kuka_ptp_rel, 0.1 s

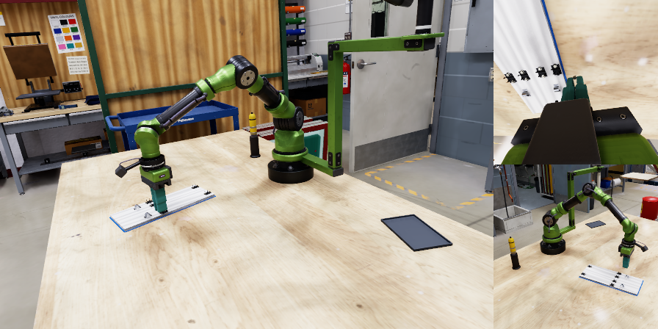R joints -32 49 -35 80 10 70 138, 500 87 50, 0 0 -100, -24 97 0, 6. Camera 621 1013 473, -38 -86 -33, -90 43 -8

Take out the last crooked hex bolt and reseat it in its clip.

PTP_REL {A1 -0.49, A2 -0.97, A3 0.07, A4 0.15, A5 -0.95, A6 0.72, A7 -0.90}
GRIP(3.7)
